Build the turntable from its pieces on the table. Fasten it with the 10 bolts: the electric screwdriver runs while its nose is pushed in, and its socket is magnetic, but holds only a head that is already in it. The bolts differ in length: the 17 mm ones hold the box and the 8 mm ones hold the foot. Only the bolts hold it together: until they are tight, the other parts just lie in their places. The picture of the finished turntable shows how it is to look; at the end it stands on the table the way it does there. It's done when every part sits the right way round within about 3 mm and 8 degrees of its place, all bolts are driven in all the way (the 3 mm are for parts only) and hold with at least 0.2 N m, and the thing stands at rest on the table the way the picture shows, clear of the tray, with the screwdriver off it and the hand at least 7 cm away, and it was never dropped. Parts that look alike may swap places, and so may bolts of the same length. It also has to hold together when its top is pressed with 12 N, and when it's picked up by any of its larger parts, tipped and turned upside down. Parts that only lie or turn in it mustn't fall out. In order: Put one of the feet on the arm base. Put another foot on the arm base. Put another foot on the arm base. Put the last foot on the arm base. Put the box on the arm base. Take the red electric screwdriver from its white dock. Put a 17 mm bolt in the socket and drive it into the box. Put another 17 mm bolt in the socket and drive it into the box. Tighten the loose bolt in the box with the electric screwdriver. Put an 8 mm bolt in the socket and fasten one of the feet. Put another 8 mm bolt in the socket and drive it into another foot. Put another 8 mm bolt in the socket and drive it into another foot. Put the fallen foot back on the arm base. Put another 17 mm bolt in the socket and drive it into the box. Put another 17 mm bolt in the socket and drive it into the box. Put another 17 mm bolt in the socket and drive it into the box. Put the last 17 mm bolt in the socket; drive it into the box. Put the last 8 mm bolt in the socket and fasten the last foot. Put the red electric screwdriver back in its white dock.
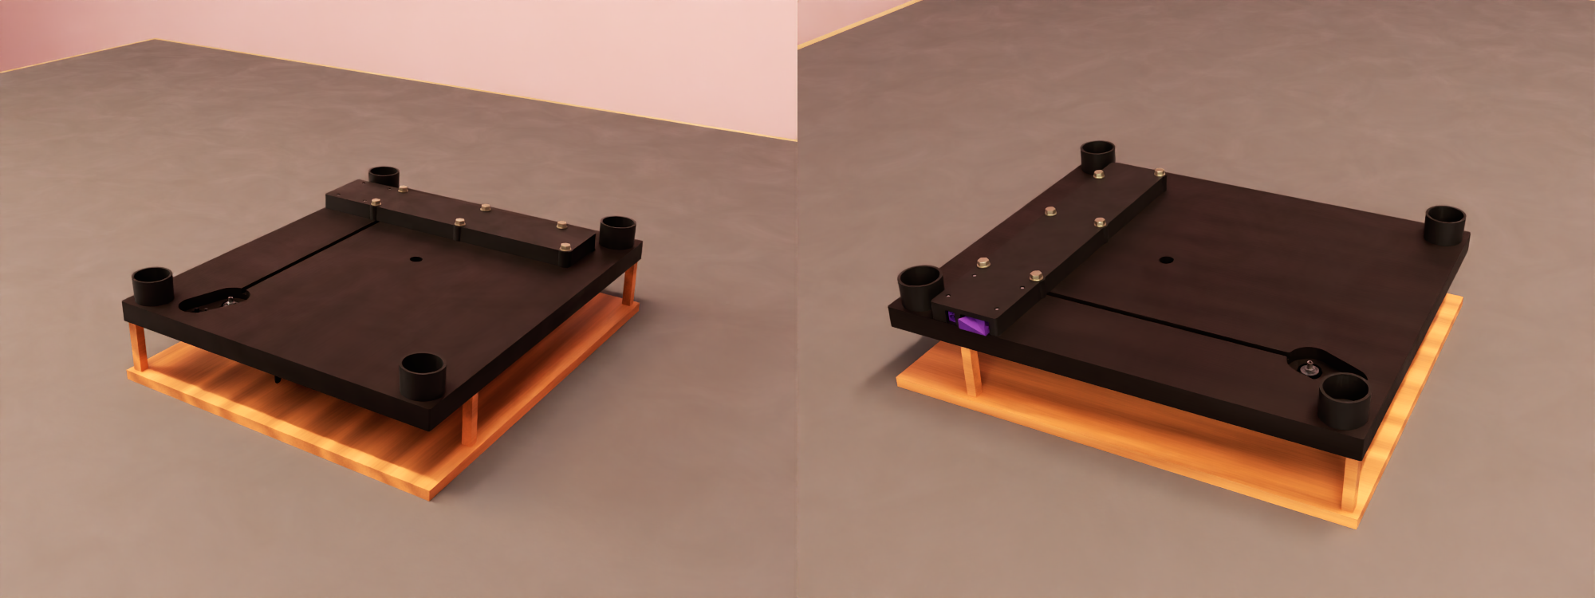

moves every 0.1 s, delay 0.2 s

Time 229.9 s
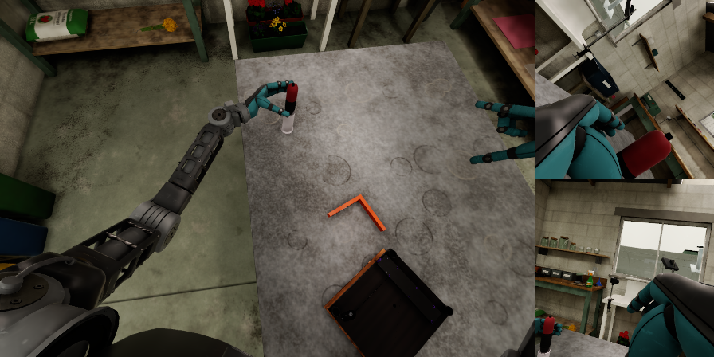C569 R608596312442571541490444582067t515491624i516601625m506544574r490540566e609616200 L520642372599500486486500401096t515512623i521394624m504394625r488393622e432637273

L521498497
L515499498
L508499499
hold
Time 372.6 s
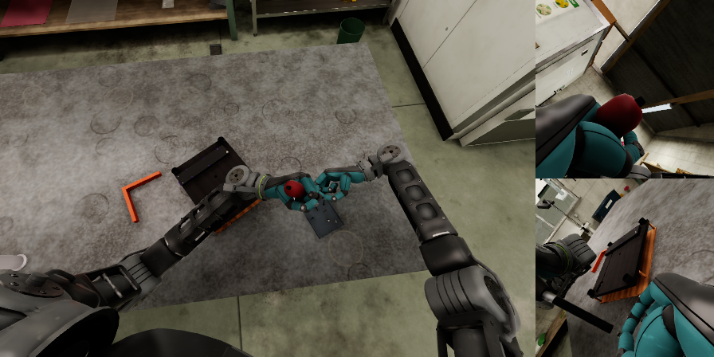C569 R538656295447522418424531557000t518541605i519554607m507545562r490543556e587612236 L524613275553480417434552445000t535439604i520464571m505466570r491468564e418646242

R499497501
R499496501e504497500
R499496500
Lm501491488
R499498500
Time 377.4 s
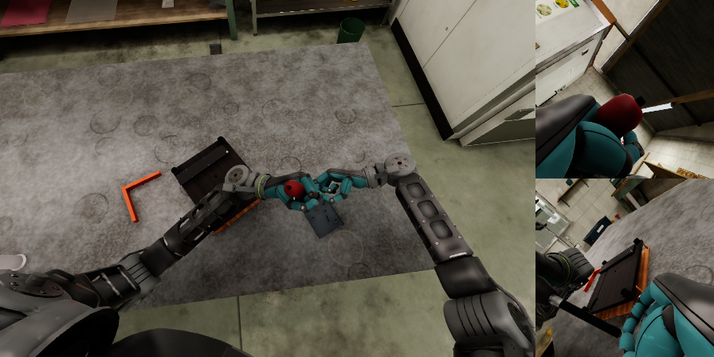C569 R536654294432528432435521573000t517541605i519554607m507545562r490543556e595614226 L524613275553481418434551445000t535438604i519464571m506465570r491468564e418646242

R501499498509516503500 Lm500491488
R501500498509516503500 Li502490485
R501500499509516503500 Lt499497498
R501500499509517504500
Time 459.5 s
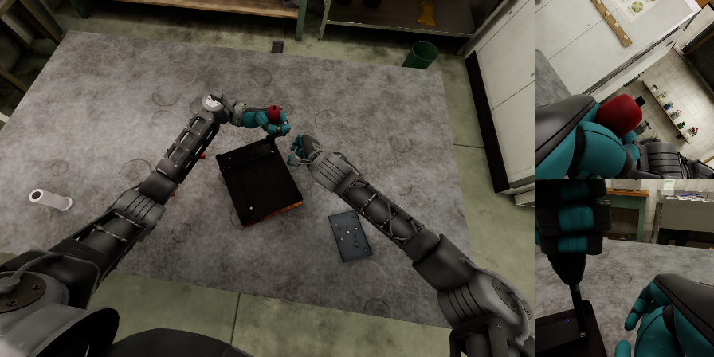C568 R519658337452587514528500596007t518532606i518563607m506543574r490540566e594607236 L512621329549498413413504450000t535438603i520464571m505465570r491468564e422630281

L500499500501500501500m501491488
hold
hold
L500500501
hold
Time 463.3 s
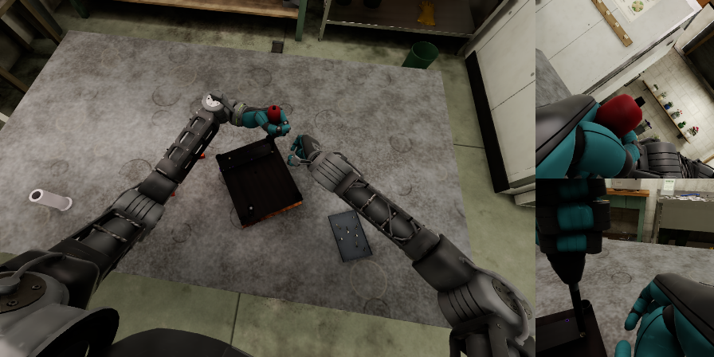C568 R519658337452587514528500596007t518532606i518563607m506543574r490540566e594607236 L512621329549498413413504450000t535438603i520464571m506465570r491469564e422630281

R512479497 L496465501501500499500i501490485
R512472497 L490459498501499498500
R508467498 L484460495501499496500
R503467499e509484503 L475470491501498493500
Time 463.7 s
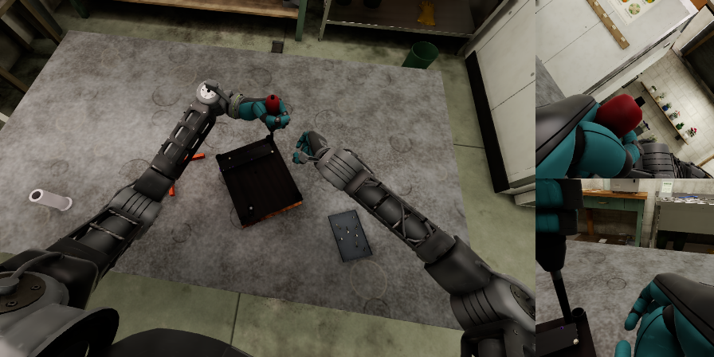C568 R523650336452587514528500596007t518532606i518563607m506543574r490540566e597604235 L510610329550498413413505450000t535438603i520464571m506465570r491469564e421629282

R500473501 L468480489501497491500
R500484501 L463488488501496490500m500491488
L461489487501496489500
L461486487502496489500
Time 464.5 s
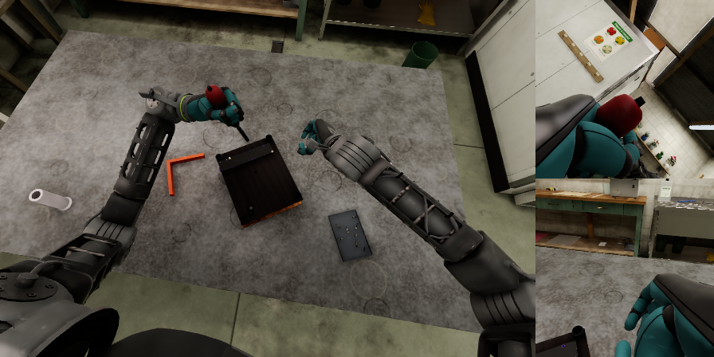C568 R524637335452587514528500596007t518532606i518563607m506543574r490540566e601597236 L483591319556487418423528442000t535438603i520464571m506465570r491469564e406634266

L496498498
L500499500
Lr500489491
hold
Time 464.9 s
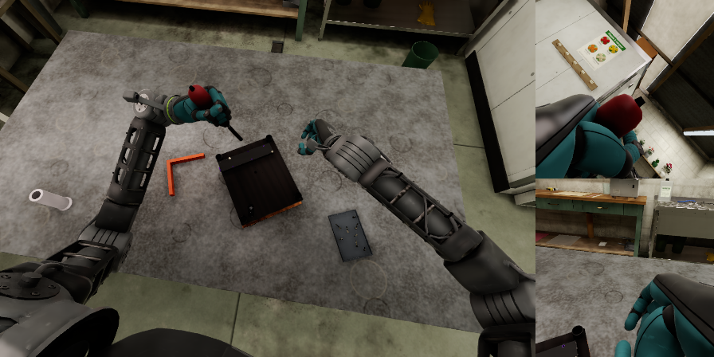C568 R524637335452587514528500596007t518532606i518563607m506543574r490540566e601598236 L478589317557485419426532441000t535438603i520464571m506465570r491469564e404635262

hold
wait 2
B501501497
B503501486
Lr499490491 B507501472
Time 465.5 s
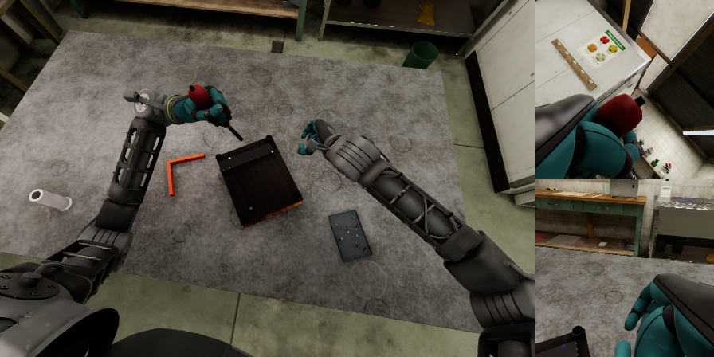C568 R524637335452587514528500596007t518532606i518563607m506543574r490540566e601598236 L478589317557484419425532442000t535438603i520464571m506465570r491468564e404635263

B510503457
B513505445
B515505436
B517506430
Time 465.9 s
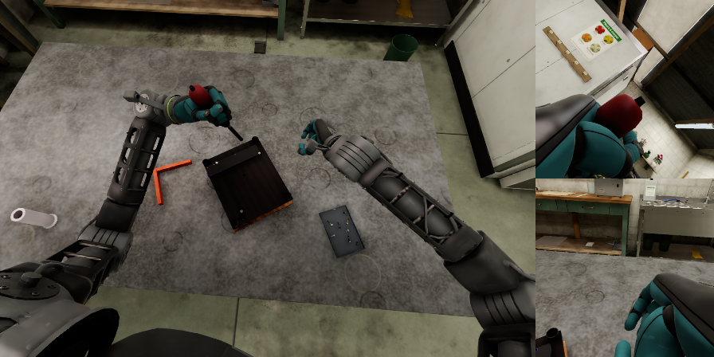C569 R525643335453587515530500595007t518532606i518563607m506543574r490540566e598603236 L478595319555484418424532443000t535438603i520464571m506465570r491468564e401641263

B517508427
B516509427
B515509431
B513508438
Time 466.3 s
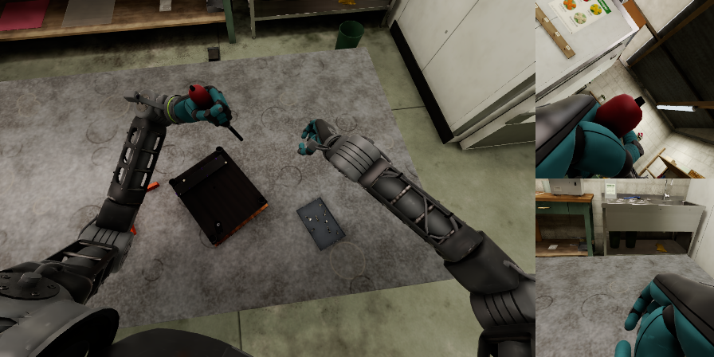C569 R528643331453587515531500595007t518532606i518563607m506543574r490540566e600603231 L481595315554484417424532444000t535438603i520464570m506465570r491468564e404641259

B510508448
B507507460
Lm499491489 B505504474
B503501488
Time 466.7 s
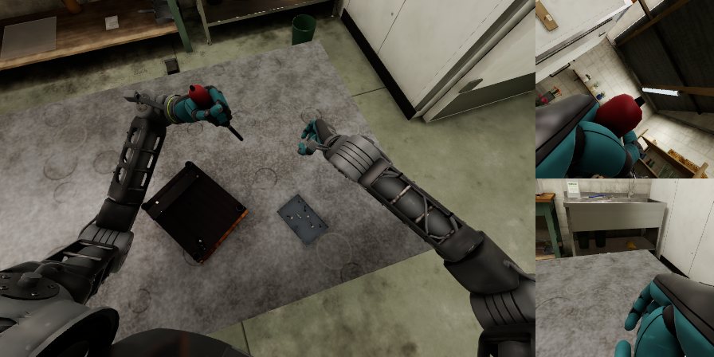C569 R528642332452587515529500596007t518532606i518563607m506543574r490540566e603603233 L482594315555484418425532443000t535438603i520464570m506465570r491468564e406640259

hold
Lr499490491
hold
Lm500491488
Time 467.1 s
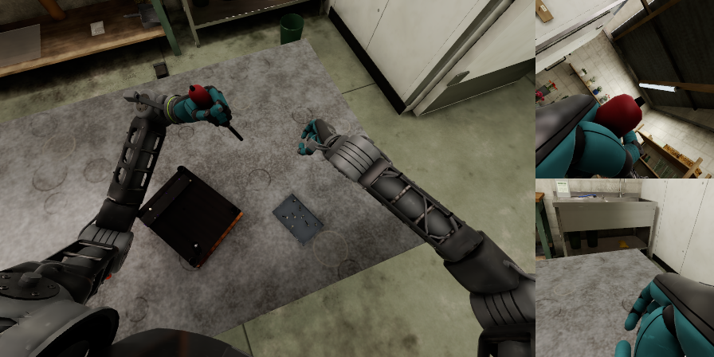C569 R523642332452587514528500596007t518532606i518563607m506543574r490540566e600602233 L477594314557484419425532442000t535438603i520464570m505465570r491468564e403640259

hold
hold
R499500500
Lm501491488
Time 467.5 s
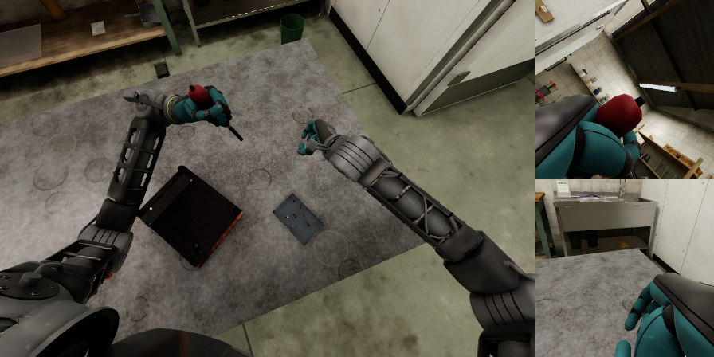C569 R523642332452587514528500596007t518532606i518563607m506543574r490540566e600602233 L477594314557484419426532441000t535438603i520464570m505465570r491468564e403640259

hold
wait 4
R500501498500498499500
R500505492499495497500
R500509487499491494500
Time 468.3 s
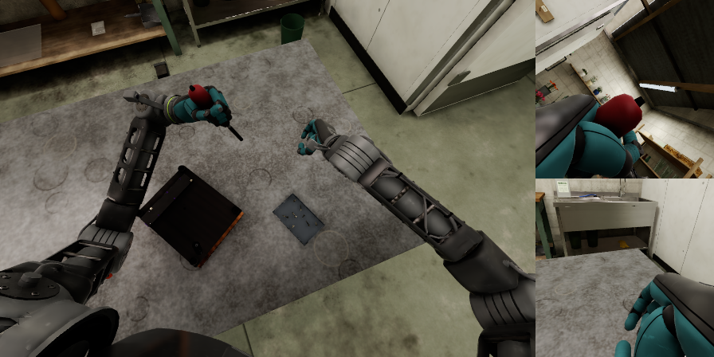C569 R523642332452587514527500596007t518532606i518563607m506543574r490540566e600602233 L477594314557484419425532441000t535438603i520464570m506465570r491468564e403640259

R500512483498488492500
R499513480498485491500
R499515480499484490500 Lm500492488
R499515480499484490500
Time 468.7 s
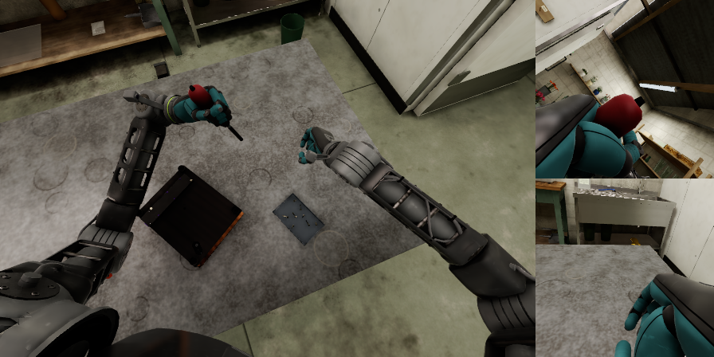C569 R523647326459591505513500599007t518532606i518563607m506543574r490540566e602601232 L477594314557484419426532441000t535438603i520464570m506465570r491468564e403640259

R498515478499484490500
R498515478500485489500
R498514479501485489500e505493499
R498512479501484490500t500501500i500499500
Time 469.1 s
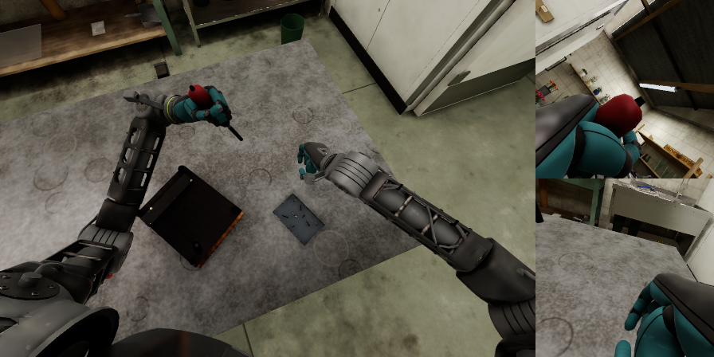C569 R523653316473596496489501599007t518532606i518563607m506543574r490540566e604599230 L477594314557484419425532441000t535438603i520464570m506465570r491469564e403640259

R499510478502484490500t500504499i501497499m500500498r500500498
R499506477503485490500t500505498i501495498m500500497r500500497
R498503477503485491500t499499501i499500501m500500501r500500501
R498501477503484491500i499502501r500500502
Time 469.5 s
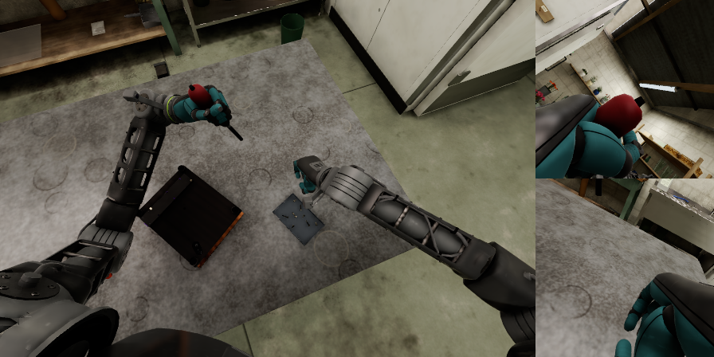C569 R524658307490599495467501594003t518534605i519561607m506543572r490540565e606596229 L477593314557484419425532441000t535438603i520464570m506465570r491469564e403640260

R499501477504484491500
R500504477505485491500t500499500
R499509477505485491500
R499517478505484492500e504499494
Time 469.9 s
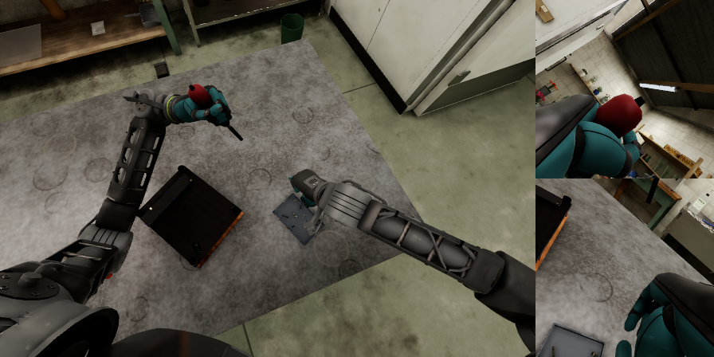C569 R524659297504600501446502584006t517532607i518562608m506543574r490540566e609594227 L477594314557484419426532441000t535438603i520464570m506465570r491469564e403640260

R499527478506484492500 Lm499491488
R500533479506486493500
R499532481504489495500
R498524487503493497500
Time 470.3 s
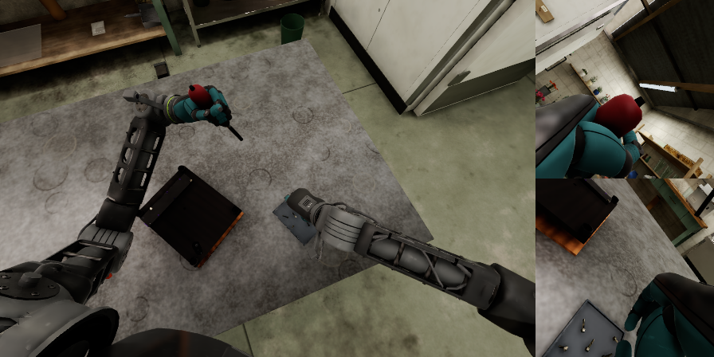C569 R524668288516598511429503570006t517532606i518562608m506543574r490540566e611595224 L477594315557484419426532441000t535438603i520464570m505465570r491468564e403640259

R499511495502497498500
Lm500491488
hold
hold
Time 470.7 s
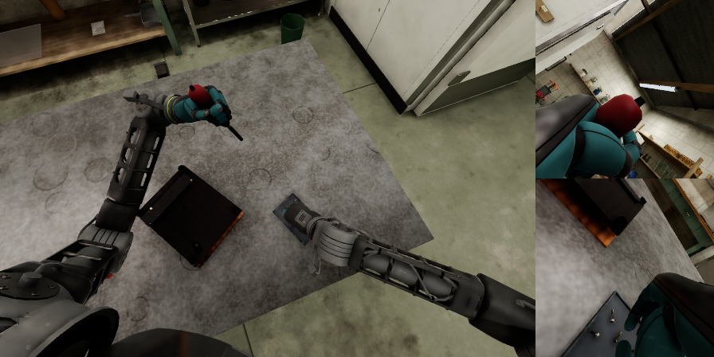C569 R524676283519597517423504563006t517532606i518562608m506543574r490540566e610599221 L477594314557484419425532441000t535438603i520464570m505465570r491468564e403640260

Lm501491488
hold
hold
hold
hold
hold
hold
hold
hold
hold
hold
Lm500491488
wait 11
Lm499491488
Li501490485
hold
hold
hold
Lm500491488
hold
Lm501491488
Li502490485
hold
hold
hold
hold
hold
hold
R499503499
R497508498500501500500
R495513496500503500500
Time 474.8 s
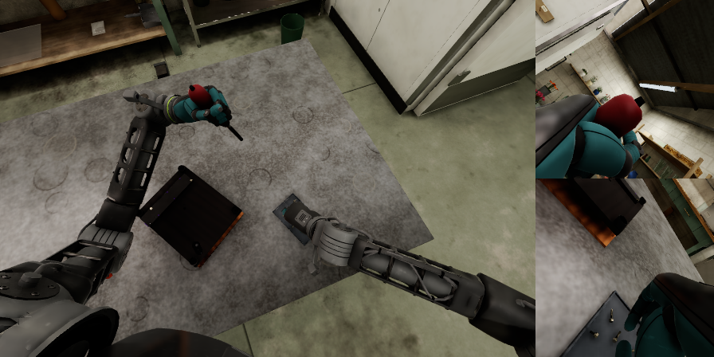C569 R524676283519597517423504564006t517532606i518562608m506543574r490540566e610599221 L477594314557484419425532441000t535438603i520464570m506465570r491469564e403640260

R494517494500505500500
R495519494500504500500e493513498
R496516496500502500500
R499511499
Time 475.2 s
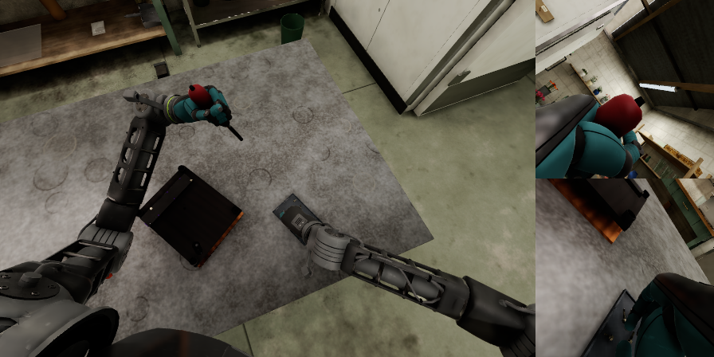C569 R522682281519597515426504567006t517532606i518562608m506543574r490540566e608604220 L477594314557484419425532441000t535438603i520464570m506465570r491469564e403640260

R500507500
R500504501
Lm500491488
R501503499i500501502 Lr500490490
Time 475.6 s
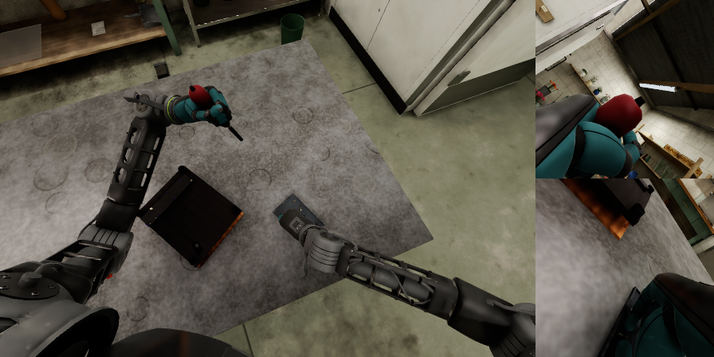C569 R521686281519597516427504568005t517532606i518561606m506543574r490540566e607607220 L477594314557484419425532441000t535438603i520464570m506465570r491469564e403640259

hold
Ri499502503
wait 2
Ri499503503 Li502490486r499490491
Rt500501500i500501501
R501503499t500503499i500499500m500500498r500500498
R500502499i500498500m500500497r500500497
Rm500500497r500500497
Rm500500497r500500497
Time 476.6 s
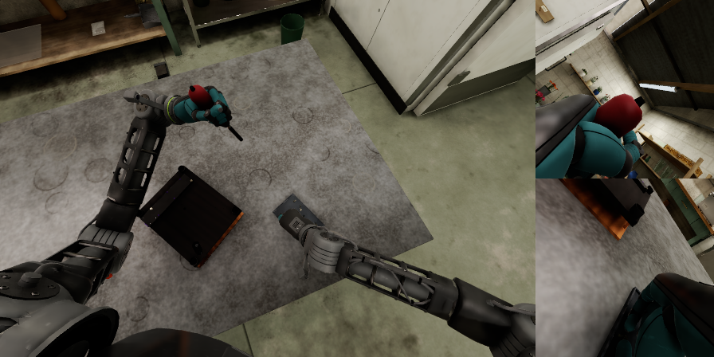C569 R521686281519597516427503568004t518533606i518561607m506543573r490540566e607607220 L477594314557484419426532441000t535438603i520464570m506465570r491469564e403640259

Rt500501500i500499500m500500497r500500497
Rr500501498
Rt500501500i500499500m500501498r500501498
hold
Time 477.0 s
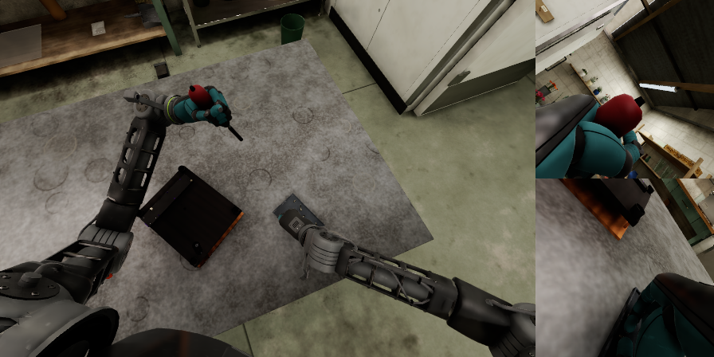C569 R521686281519597516427504568001t518535605i518559606m506543569r490540562e606607220 L477594314557484419425532441000t535438603i520464570m506465570r491469564e403640259

hold
Rt500501500
Ri500499501
hold
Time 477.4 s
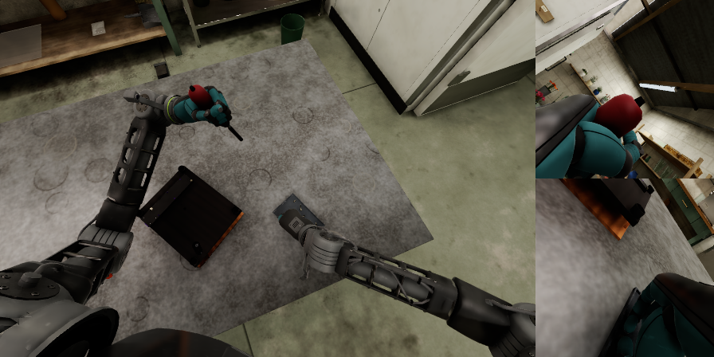C569 R521686281519597516427504568000t518536605i519558606m506544567r490541560e606607220 L477594314557484419425532441000t535438603i520464570m506465570r491469564e403640259

Lm499491488
Ri500499500
Rt500501500
hold
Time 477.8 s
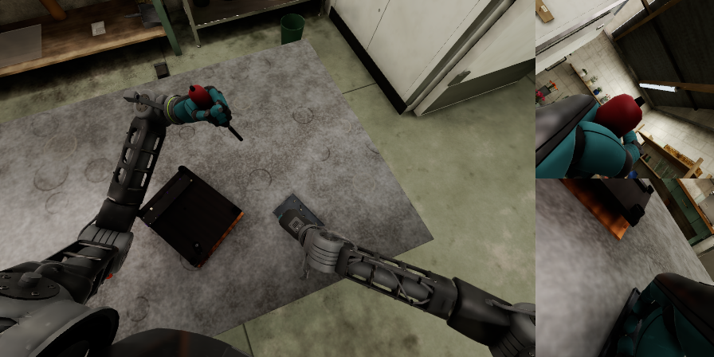C569 R520686281519597516427504568000t518537605i519558607m506544567r490541560e606607220 L477594314557484419425532441000t535438603i520464570m505465570r491469564e403640259

Ri500499500
Li501490486m500491488
hold
hold
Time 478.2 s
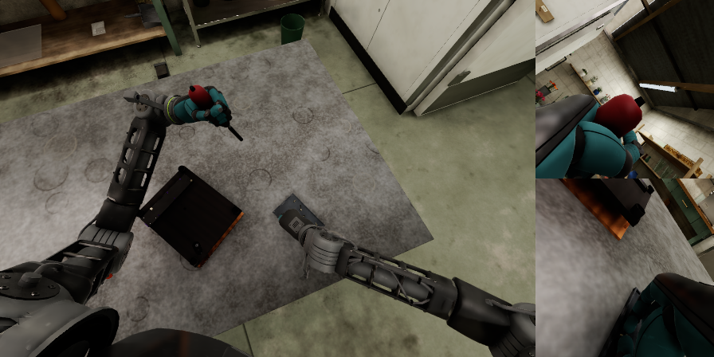C569 R520686281519597516427504568000t518538605i519557606m506544567r490541560e606607220 L477594314557484419425532441000t535438603i520464570m505465570r491469564e403640259

hold
Lm501491488
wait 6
Lr499489492
hold
Li502490486
Lr499490491
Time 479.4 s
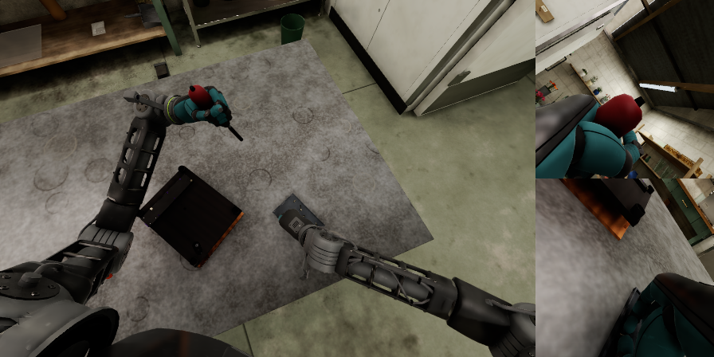C569 R520686281519597516427504568000t518538605i519557606m506544567r490541560e606607220 L477594314557484419425532441000t535438603i519464570m506465570r491468564e403640259

Lm500491488
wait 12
Lr499490490
Li502490485
hold
hold
hold
hold
Lm499491488
hold
hold
hold
hold
Lm500491489
hold
hold
Lr500490491
Lm501491488
hold
hold
R501501499
Li501490486
Ri500499501
R501501499
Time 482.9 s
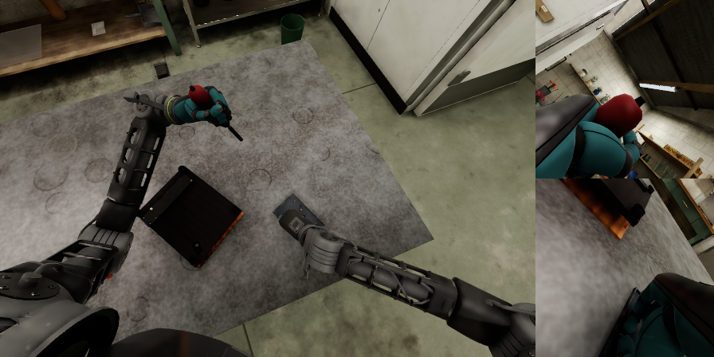C569 R521686281519597516427504568000t518538605i519557606m506544567r490541560e606607220 L477594314557484419425532441000t535438603i520464570m506465570r491469564e403640259

Rt500501500
R501500499i500499500 Lr499490491
R501500500
Ri500498500 Lm500491488
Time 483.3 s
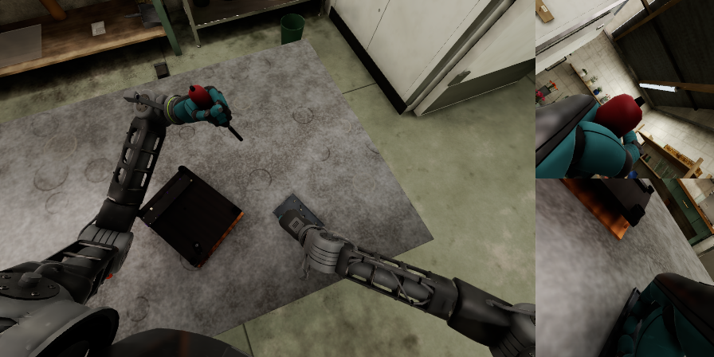C569 R521686280519597516427504568000t518538605i519556607m506544567r490541560e607607220 L477594314557484419425532441000t535438603i520464570m506465570r491469564e403640259

Rt500501500
hold
Rt500502499
hold
